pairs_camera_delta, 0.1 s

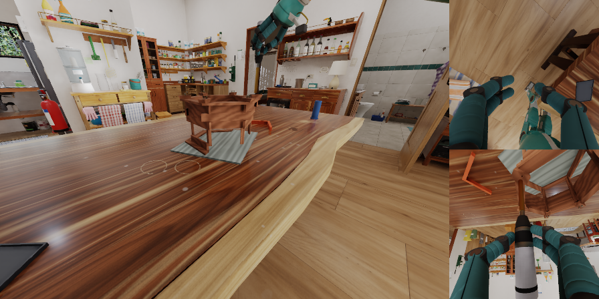R 123 -341 508, -48 38 79, -77 25 -59, 23, tips 0 -22 146, 12 18 147, -12 19 146. L -597 45 -231, 0 91 42, 21 -41 89, 33, tips 0 26 146, 12 -24 147, -12 -24 146. Base. Head -44 25. Camera 235, 0 -91 -42

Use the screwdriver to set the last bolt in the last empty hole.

R: position x=+0 y=+1 z=+0 rotation rx=-2.0 ry=+0.6 rz=-1.4 grip=-17 thumb thumb_x=+0 thumb_y=+25 thumb_z=-11 index index_x=+0 index_y=-15 index_z=-6 middle middle_x=+0 middle_y=-20 middle_z=-8 | L: position x=+0 y=-1 z=+0 rotation rx=+0.0 ry=+0.0 rz=+0.0 grip=-1 thumb thumb_x=+0 thumb_y=+0 thumb_z=+0 index index_x=+0 index_y=+0 index_z=+0 middle middle_x=+0 middle_y=+0 middle_z=+0 | base forward=+0 left=+0 turn_left=+0.0
